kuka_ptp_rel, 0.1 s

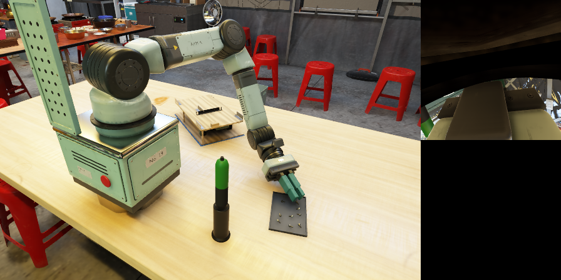R joints 11 83 -29 102 -65 41 -10, 212 -443 30, -54 -76 -35, 82 -58 0, 11. Camera -430 -567 579, 72 46 -51, 54 -84 -1

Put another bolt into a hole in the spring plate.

PTP_REL {A1 0.07, A2 0.28, A3 0.10, A4 -0.32, A5 0.10, A6 0.08, A7 0.00}
